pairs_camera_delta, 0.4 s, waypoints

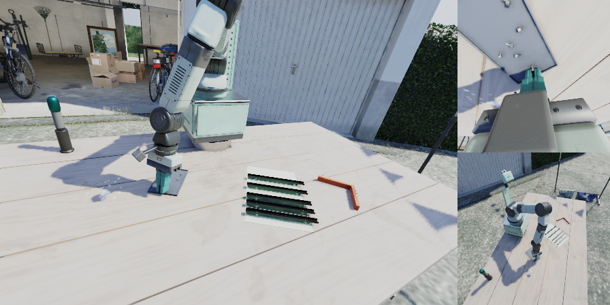R -211 112 658, -17 93 34, 90 29 -34, 5. Camera 451, 11 -88 -47

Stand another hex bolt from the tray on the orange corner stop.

position x=+39 y=-16 z=-17 rotation rx=+2.6 ry=-9.2 rz=-14.6 grip=+1
